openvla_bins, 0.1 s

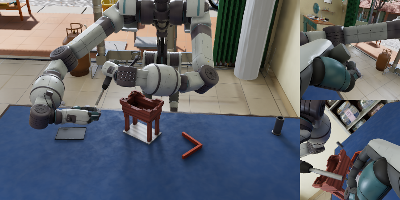R -251 46 1428, 48 -19 85, 85 33 -41, 0, tips 25 51 133, 28 66 135, 9 55 86. L -162 -126 1523, 13 16 98, 90 39 -19, 0, tips 47 -80 125, 30 -52 80, 7 -50 81. Base. Camera 1803, 0 -83 -55

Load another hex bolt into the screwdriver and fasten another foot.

128 128 128 128 128 128 1 128 128 128 128 128 128 128 128 128 128 128 128 128 128 128 0 128 128 128 128 128 128 129 129 127 128 128 128
